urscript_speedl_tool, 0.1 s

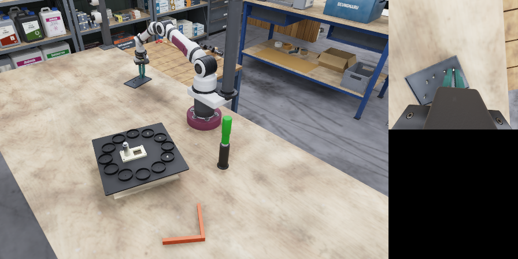R -317 793 1570, -7 99 15, 90 0 44, 6. Camera 810, 0 61 79, 100 -1 0

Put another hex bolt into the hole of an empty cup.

speedl(in_tool([-0.020, -0.004, -0.058, 0.03, -0.08, -0.07]), a=5)
rq_move(243)
